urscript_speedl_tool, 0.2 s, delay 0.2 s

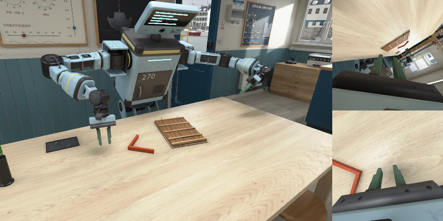R -267 495 829, 10 97 -23, -92 0 -39, 30. L 516 362 1300, -76 56 -32, -11 -60 -79, 28. Base. Camera 1321, 1 37 93, 100 -3 0

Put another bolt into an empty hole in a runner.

speedl(in_tool([-0.139, 0.161, -0.053, -0.01, 0.51, -0.03]), a=5) # right
rq_move(185) # right
speedl(in_tool([0.000, 0.000, 0.000, 0.00, 0.00, 0.00]), a=5) # left
rq_move(190) # left
set_base([0.000, 0.000, 0.00])
